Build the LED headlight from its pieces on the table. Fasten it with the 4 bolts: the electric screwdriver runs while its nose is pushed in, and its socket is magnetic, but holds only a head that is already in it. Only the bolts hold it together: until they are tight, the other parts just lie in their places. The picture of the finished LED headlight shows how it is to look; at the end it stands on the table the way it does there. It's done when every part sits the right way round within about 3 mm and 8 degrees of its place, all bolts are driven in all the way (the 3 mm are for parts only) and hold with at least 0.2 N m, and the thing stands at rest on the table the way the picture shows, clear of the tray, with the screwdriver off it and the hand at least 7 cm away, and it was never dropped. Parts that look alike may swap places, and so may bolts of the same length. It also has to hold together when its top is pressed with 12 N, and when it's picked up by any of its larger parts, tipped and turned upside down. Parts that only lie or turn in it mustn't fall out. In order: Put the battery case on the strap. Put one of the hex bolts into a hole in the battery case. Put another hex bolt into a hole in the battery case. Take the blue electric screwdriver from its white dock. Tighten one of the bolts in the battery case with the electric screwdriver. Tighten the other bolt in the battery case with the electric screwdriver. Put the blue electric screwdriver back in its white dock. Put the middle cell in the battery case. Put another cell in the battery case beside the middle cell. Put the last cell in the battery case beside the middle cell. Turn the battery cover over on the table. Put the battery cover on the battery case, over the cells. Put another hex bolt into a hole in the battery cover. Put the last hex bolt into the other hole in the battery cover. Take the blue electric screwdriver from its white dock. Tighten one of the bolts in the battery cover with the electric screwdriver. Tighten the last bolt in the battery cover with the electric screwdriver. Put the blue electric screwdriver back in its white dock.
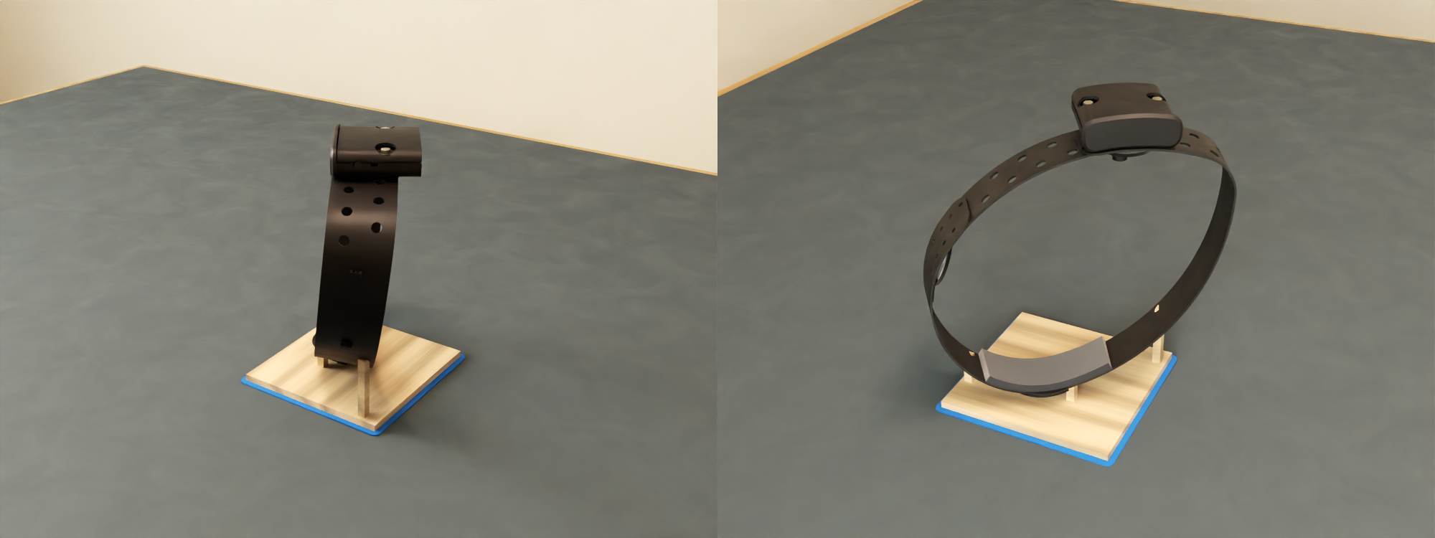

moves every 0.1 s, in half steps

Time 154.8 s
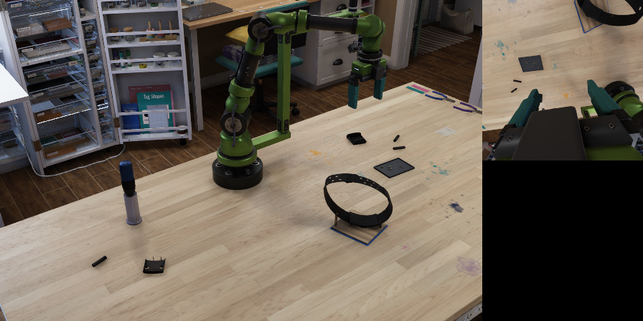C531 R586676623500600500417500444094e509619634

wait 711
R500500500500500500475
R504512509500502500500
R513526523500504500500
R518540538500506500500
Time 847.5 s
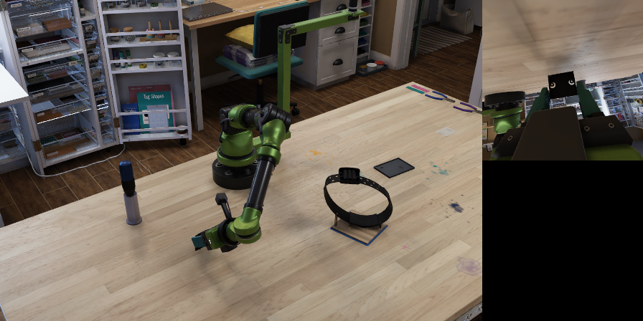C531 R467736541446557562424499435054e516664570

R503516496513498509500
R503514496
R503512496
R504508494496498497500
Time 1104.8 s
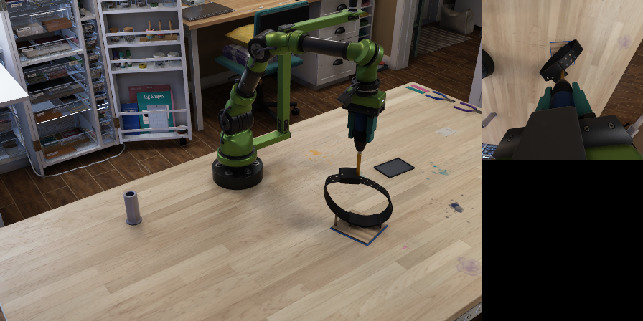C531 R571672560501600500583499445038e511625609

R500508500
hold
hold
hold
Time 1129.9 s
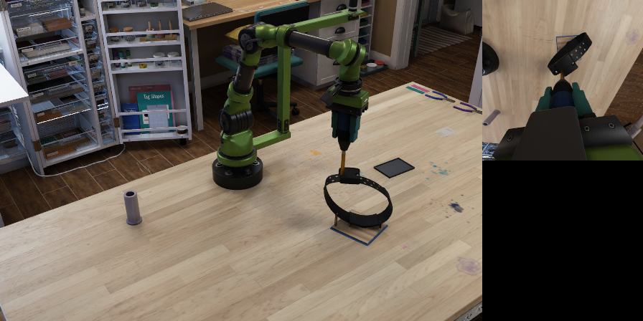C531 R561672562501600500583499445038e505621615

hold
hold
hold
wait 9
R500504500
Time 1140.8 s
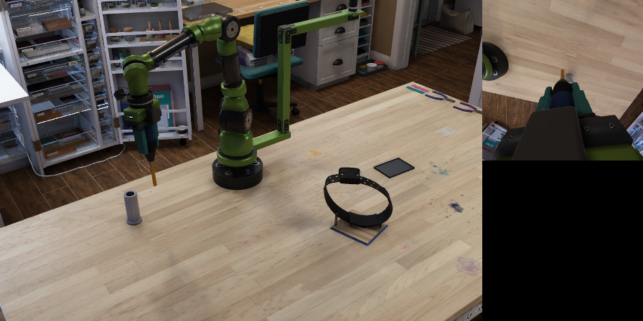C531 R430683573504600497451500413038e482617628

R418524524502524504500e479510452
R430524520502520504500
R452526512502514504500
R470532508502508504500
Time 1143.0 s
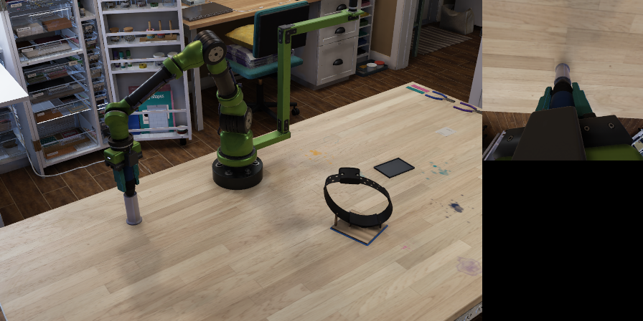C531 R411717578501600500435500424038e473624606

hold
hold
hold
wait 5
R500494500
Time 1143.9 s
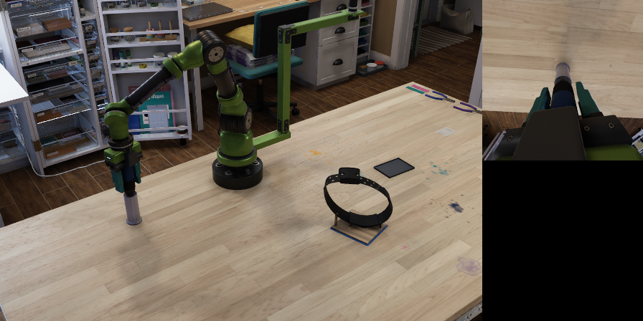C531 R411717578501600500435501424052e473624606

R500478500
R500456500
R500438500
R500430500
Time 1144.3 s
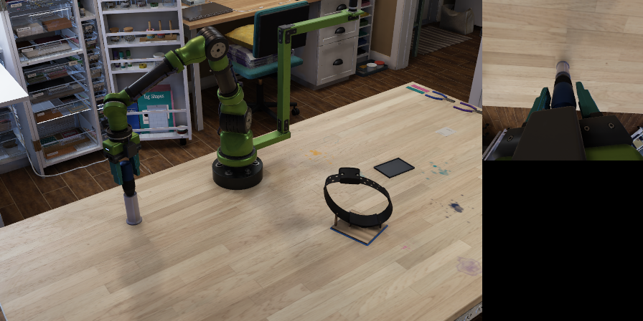C531 R411709578501600500435500424052e475622610

R498428501
R498432501
R500446500500500500500
R502464499
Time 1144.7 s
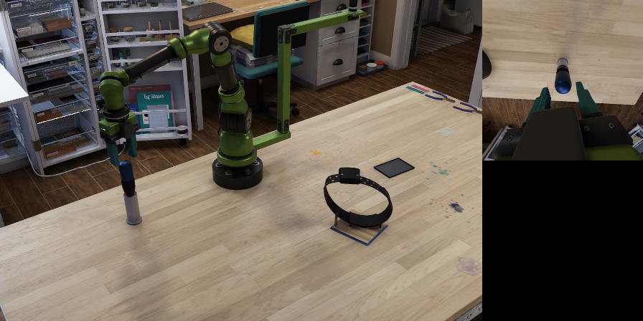C531 R411694579500600500435500424052e477620615

R502484499
hold
hold
hold
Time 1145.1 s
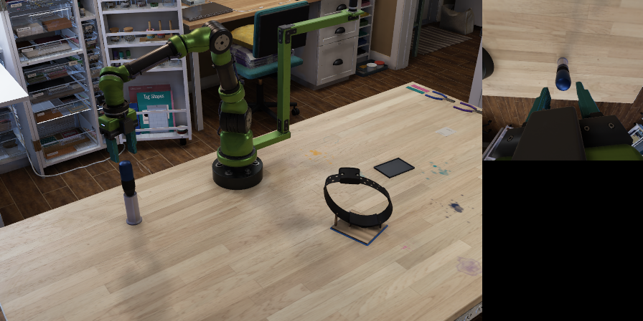C531 R411692578501600500435500424052e477620616

hold
hold
hold
hold
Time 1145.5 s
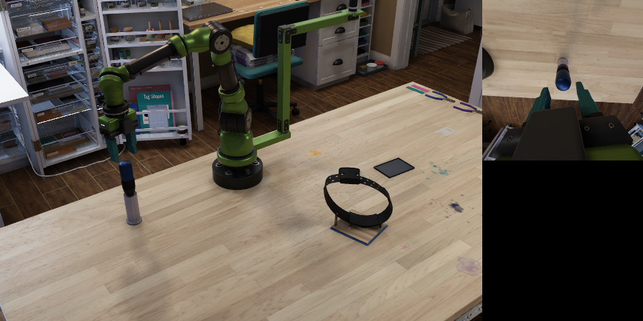C531 R411692578501600500435500424052e477620616

hold
hold
hold
hold
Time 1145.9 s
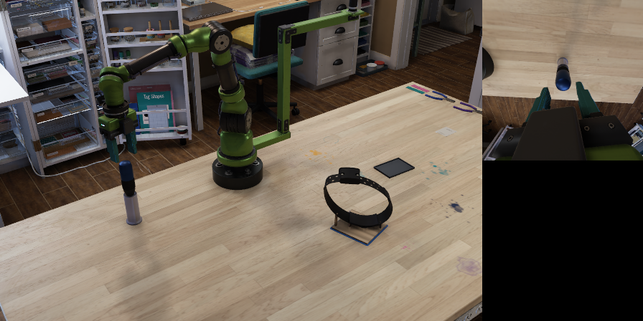C531 R411692578501600500435500424052e477620616

done
